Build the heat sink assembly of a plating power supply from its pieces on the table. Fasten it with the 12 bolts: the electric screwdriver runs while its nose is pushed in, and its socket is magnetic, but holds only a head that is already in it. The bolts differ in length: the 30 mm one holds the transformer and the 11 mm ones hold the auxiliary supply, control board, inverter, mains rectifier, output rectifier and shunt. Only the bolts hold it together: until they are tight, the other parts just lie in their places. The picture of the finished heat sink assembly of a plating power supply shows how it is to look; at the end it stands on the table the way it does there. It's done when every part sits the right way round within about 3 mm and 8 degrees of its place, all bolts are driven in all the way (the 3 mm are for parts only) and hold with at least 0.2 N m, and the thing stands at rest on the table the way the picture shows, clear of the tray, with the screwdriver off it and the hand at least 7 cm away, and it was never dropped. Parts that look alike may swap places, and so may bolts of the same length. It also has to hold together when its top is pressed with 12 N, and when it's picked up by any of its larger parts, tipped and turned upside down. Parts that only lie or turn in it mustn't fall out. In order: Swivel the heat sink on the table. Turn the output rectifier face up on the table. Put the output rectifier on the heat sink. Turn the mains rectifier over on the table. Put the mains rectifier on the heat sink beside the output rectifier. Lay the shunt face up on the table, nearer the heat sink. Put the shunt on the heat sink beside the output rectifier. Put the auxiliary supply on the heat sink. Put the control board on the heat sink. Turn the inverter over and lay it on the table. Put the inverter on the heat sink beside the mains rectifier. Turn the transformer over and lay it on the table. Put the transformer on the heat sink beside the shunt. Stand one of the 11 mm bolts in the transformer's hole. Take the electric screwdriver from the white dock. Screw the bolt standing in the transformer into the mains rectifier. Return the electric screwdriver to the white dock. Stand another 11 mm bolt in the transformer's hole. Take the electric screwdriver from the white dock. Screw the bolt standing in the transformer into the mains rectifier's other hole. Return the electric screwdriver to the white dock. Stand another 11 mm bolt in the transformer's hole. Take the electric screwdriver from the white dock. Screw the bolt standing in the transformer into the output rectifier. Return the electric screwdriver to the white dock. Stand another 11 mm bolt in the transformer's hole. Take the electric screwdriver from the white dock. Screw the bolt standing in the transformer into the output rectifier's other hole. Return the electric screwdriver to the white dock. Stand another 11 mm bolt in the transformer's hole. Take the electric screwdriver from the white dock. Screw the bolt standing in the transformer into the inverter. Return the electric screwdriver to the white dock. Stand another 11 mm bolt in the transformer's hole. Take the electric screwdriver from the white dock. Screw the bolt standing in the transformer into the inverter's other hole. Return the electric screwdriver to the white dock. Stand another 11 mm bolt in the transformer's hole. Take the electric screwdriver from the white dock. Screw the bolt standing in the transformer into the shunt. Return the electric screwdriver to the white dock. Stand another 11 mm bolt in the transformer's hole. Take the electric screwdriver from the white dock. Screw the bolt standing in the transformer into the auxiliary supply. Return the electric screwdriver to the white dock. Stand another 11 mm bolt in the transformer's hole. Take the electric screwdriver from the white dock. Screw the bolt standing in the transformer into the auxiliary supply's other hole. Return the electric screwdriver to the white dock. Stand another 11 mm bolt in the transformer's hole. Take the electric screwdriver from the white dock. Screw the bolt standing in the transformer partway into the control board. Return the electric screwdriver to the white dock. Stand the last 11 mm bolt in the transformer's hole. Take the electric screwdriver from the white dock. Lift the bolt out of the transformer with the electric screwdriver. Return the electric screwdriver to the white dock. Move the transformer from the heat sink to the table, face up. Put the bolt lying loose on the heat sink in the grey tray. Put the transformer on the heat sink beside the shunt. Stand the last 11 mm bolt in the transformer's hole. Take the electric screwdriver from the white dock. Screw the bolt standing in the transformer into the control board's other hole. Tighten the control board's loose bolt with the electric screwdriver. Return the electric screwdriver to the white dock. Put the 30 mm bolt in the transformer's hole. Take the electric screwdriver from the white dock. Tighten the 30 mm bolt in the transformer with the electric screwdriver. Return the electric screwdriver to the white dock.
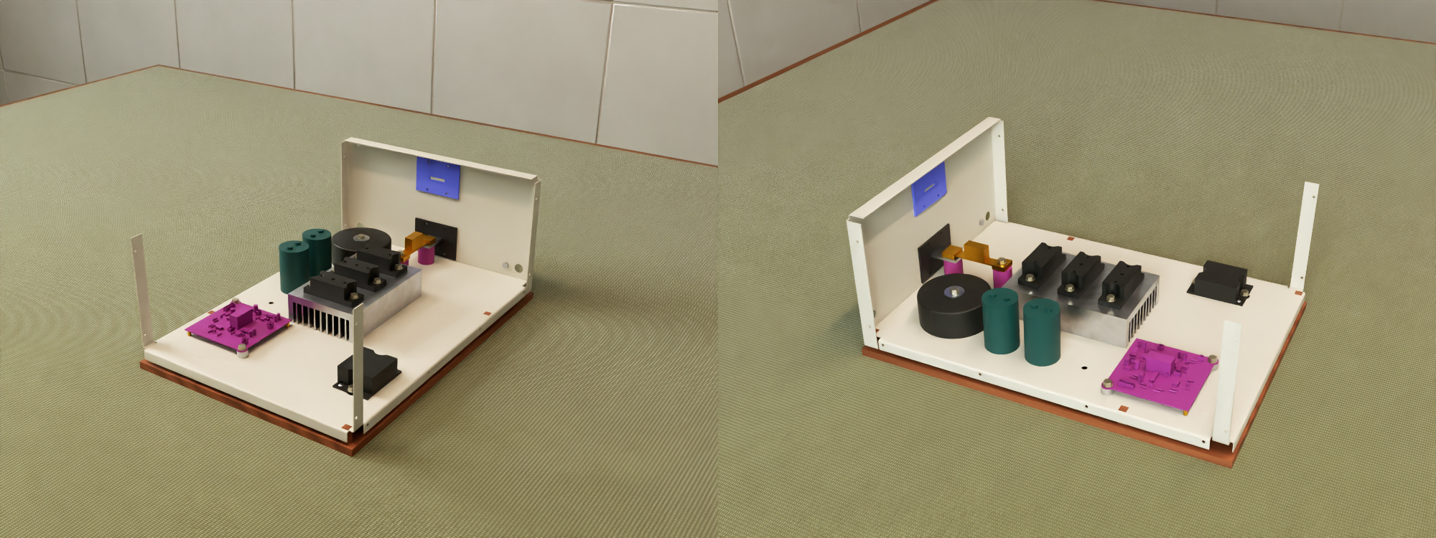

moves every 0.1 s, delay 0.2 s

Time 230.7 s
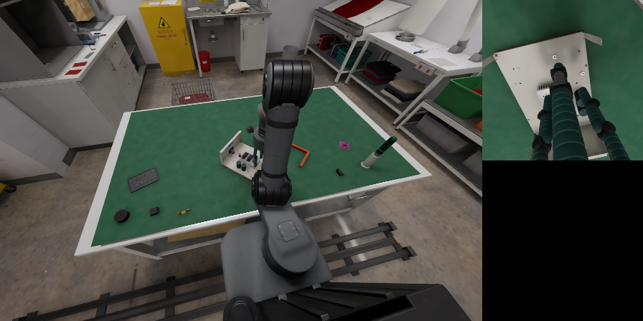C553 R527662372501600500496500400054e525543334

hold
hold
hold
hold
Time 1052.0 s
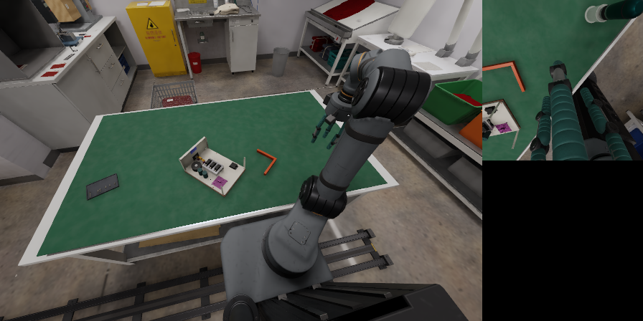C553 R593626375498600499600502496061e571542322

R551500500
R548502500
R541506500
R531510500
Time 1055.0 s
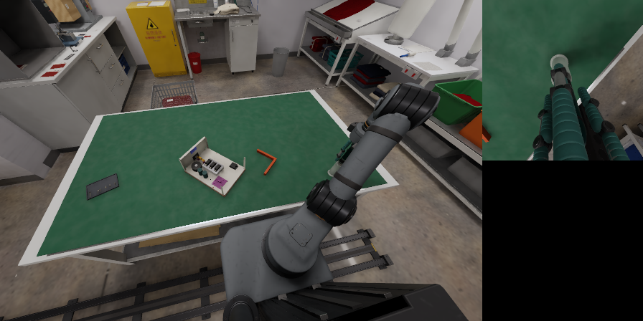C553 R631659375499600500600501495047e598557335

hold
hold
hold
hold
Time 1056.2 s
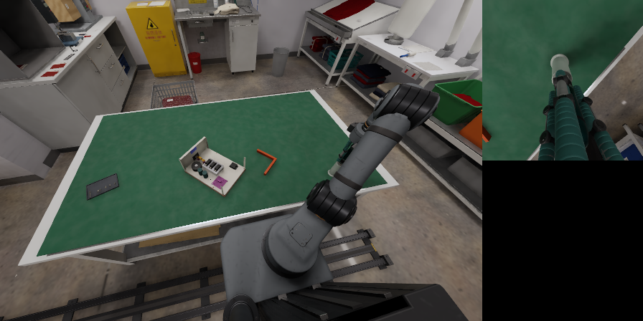C553 R631660375499600500600501495030e598557335

R499481500
R500474500
R500469500
R500466499500500500500
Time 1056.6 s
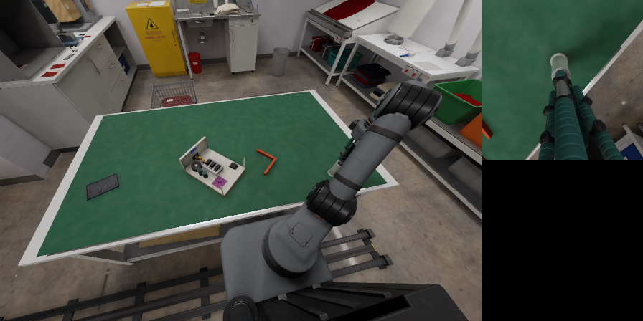C553 R631654375499600500600501496030e596556334

R499467499
R499470500
R499475500
R500483500
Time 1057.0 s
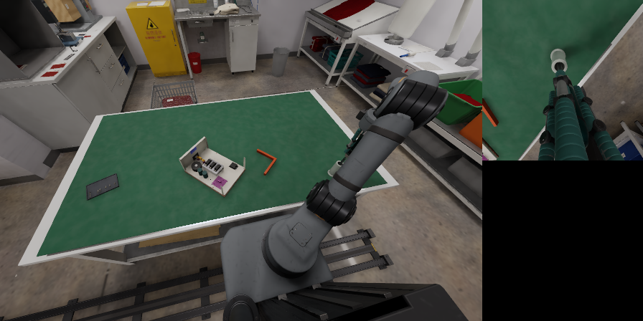C553 R631640374499600501600501496030e594552331

R500491500
R500496500
hold
hold
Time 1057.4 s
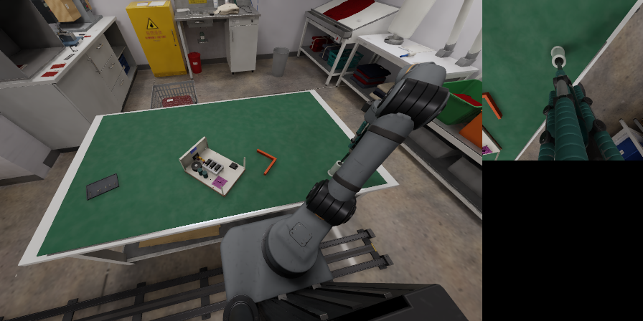C553 R631633374499600500600501495030e593551330

hold
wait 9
R495498500e499498496
R489498500
R478496501
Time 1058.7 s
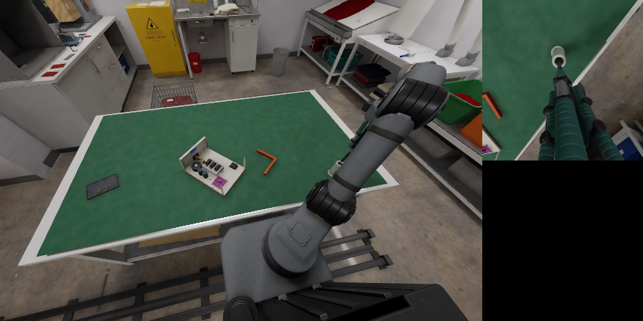C553 R631632374499600500600501496030e593551330

R466493502
R457491502
R451491502
R449493502
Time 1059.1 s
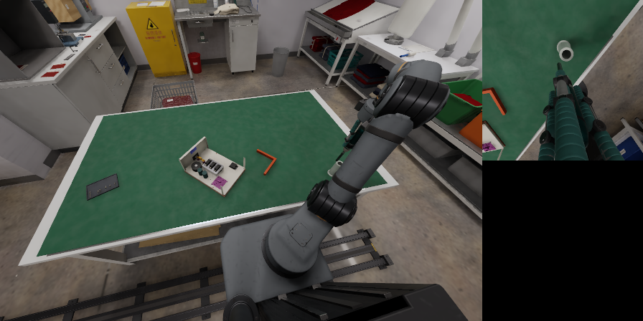C553 R621631375499600501600501496030e587548327

R449495501
R449496501
R448497502
R448498502
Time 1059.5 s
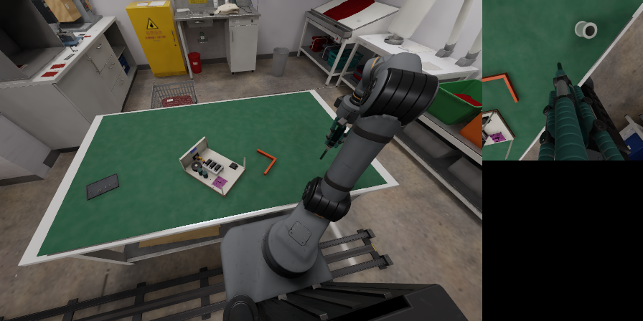C553 R600628375500600501600500495030e574543323

R449499502500500500500
R450499502
R451499502
R450499502
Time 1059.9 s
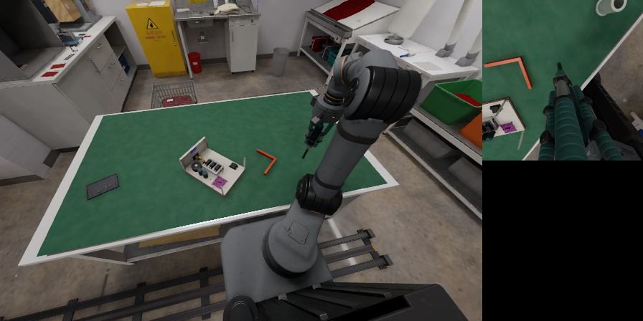C553 R580628376500600500600500495030e562541320

R450499501
R449499501
R449499502
R450499502
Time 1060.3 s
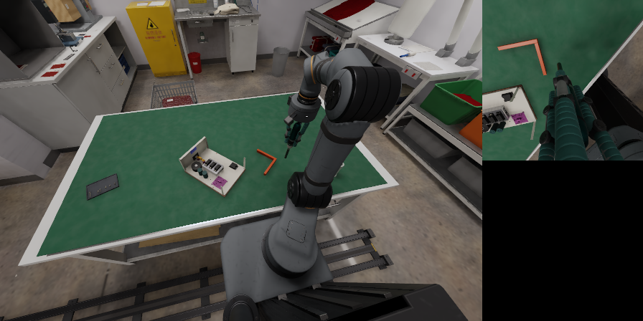C553 R555628377500600500600500495030e553540319

R450499502e482501508
R450499502500500500500
R450499502
R449499502
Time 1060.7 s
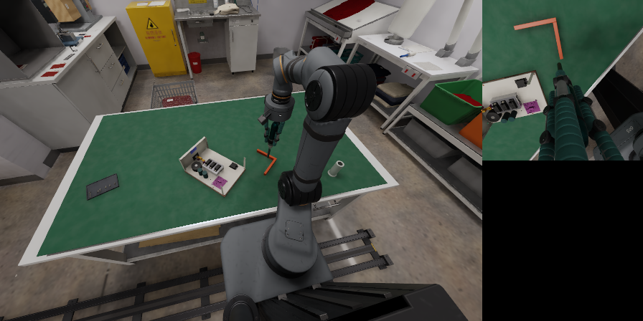C553 R533628377501600500600499495030e544540321

R449499501
R450499500
R450499501
R449499501
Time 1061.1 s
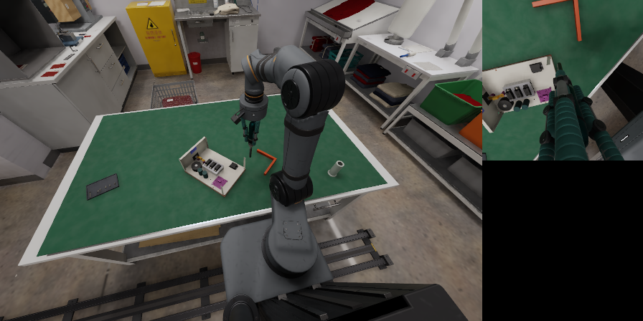C553 R511628378501600500600499495030e533541326

R450499501
R450499502
R450499502
R450499503
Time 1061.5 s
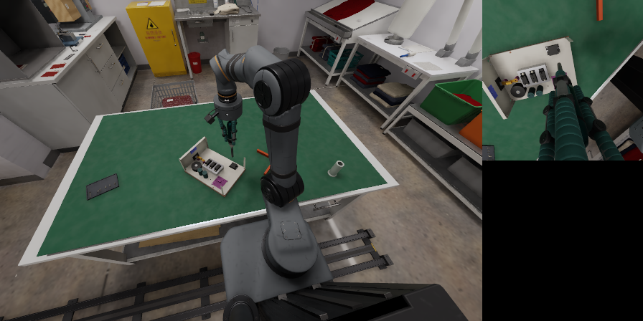C553 R489628378502600500600498495030e520543331

R450499504
R450500503
R450500502
R452502502501500500500
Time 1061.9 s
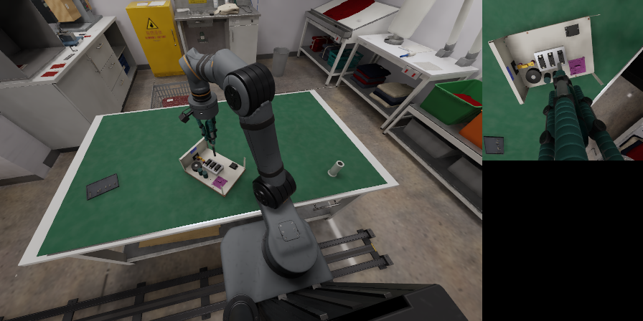C553 R466627380501600499600499495030e504547336

R456506502
R466516501
R479526501
R490531501
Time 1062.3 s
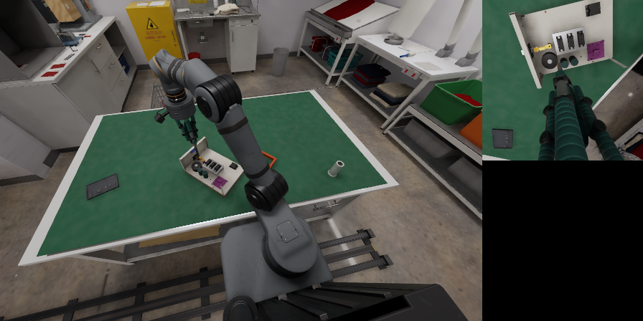C553 R445629380502600499600498495030e487556341

R497531501
R501524501
R502514499
R501505499
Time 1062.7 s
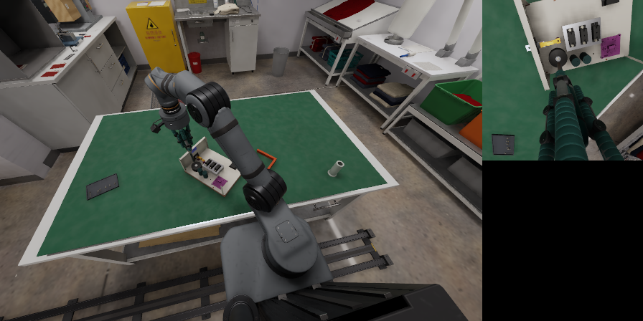C553 R439640381502600500600498495030e481560342

hold
R501499500
hold
hold
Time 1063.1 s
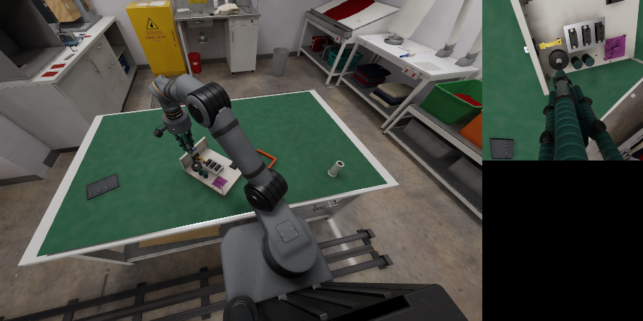C553 R439646381502600500600498495030e482561343

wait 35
R500500500
R500501500
R501502500
R501503500499499500500
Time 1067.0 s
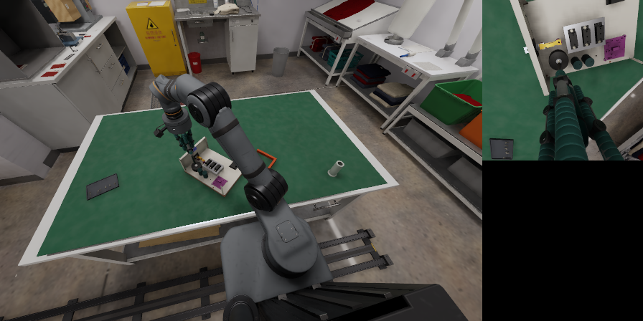C553 R439646381502600500600498495030e482561343

R501503501
R502504502500500500500
R502503501
R501502500
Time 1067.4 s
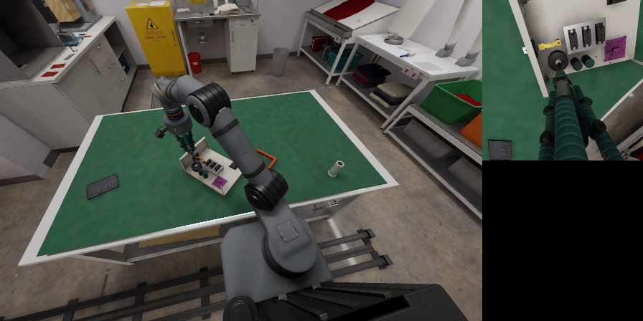C553 R440648381502600499600498496030e482562343

R500501500
hold
R500500500
R500500499
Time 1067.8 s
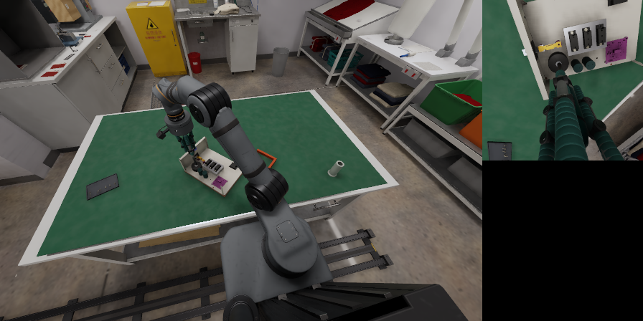C553 R440649381502600499600498496030e482562344

R500501499
hold
R500500500
R500500500
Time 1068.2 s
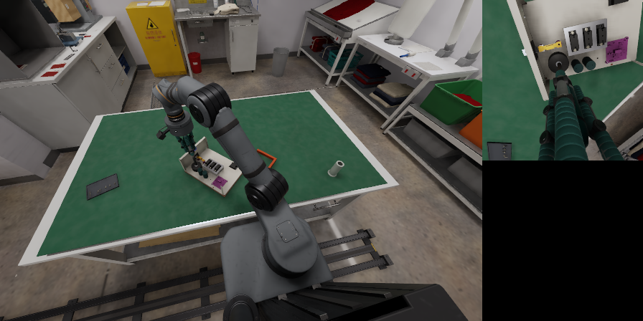C553 R440650381502600499600498496030e482562344

hold
R500501499
hold
R500499500
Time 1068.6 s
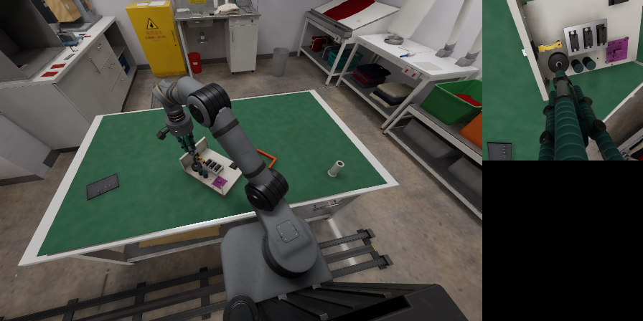C553 R440650381502600499600498496030e482562344

hold
hold
hold
hold
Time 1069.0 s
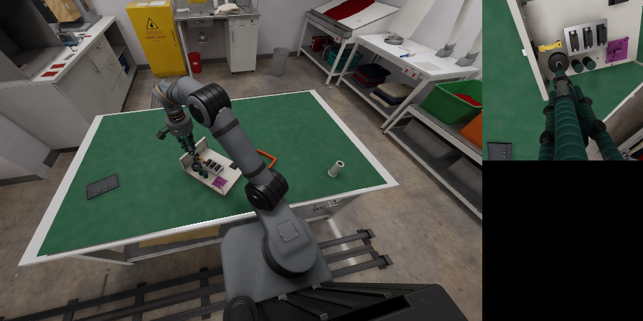C553 R440650381502600499600498496030e482562344

hold
R500500499
R501502499
R501505500
R500505500
hold
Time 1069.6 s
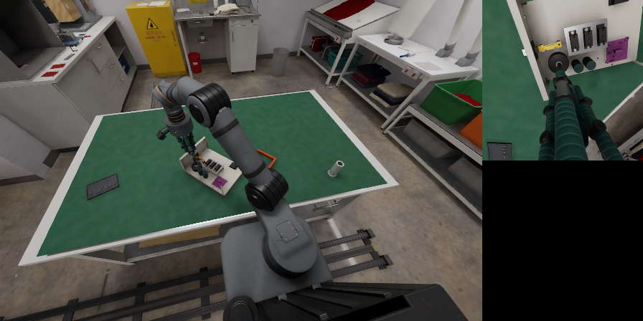C553 R440650381501600500600498496030e482562344

hold
hold
hold
hold
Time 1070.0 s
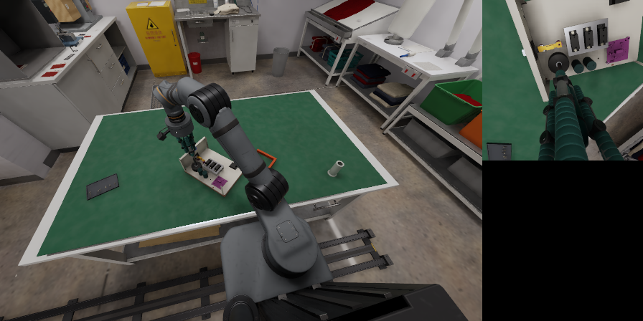C553 R440651381502600499600498496030e481562344

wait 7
R500500500
R500499500
R500497500
R499494500
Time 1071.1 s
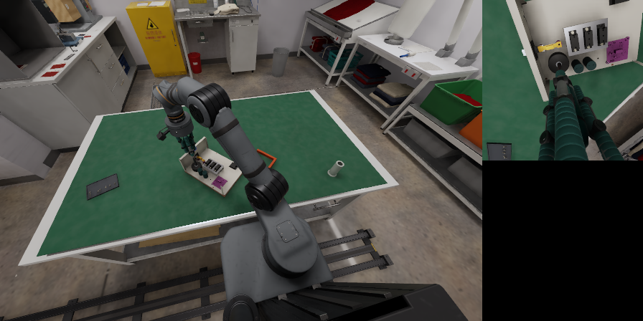C553 R440651381502600499600498496030e481562344

R499491499
R503487499
R508483500
R516479500
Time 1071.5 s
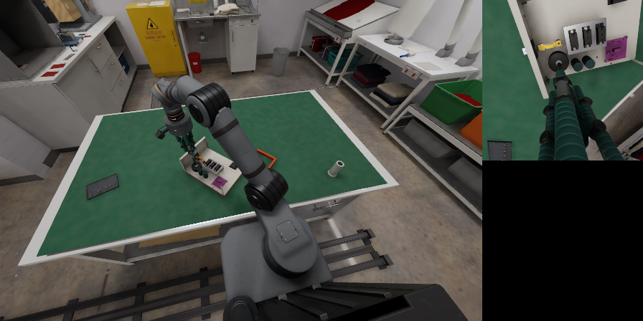C553 R440648381502600499600498496030e482562344

R525477499
R533479499
R539484499
R542493499
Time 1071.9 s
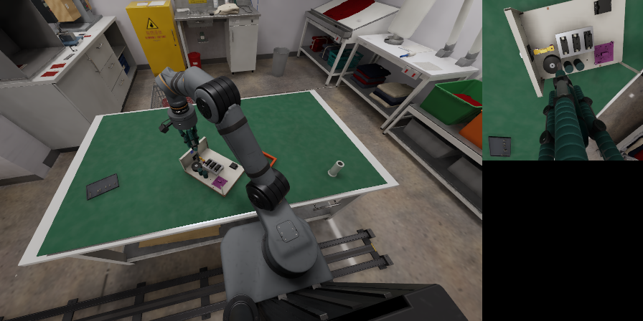C553 R448639381501600500600499496030e488556341

R542503498
R536510498
R528513499
R518511500
